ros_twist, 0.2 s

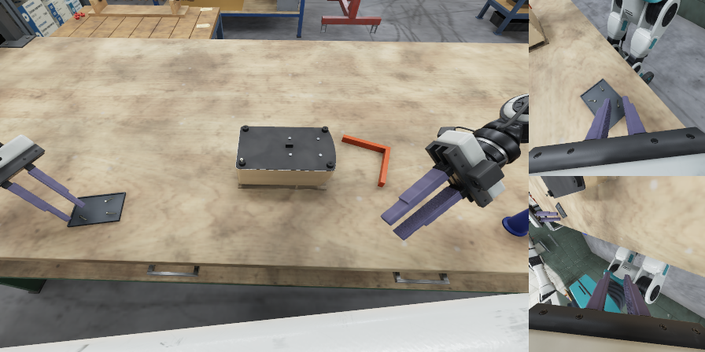R 292 -252 891, -41 76 -50, -45 -65 -62, 30. L 428 402 797, -33 -54 -78, -85 53 -1, 26. Base. Head -5 55. Camera 142 -6 1276, 58 -5 -82, -9 -100 0

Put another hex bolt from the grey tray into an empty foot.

right_twist: {linear: {x: 0.000, y: 0.000, z: 0.000}, angular: {x: 0.00, y: 0.00, z: 0.00}}
right_gripper: {position: 0.030}
left_twist: {linear: {x: 0.003, y: 0.001, z: -0.003}, angular: {x: 0.00, y: 0.00, z: 0.00}}
left_gripper: {position: 0.026}
cmd_vel: {linear: {x: 0.000, y: 0.000}, angular: {z: 0.00}}
head: {pan: 0.00, tilt: 0.00}
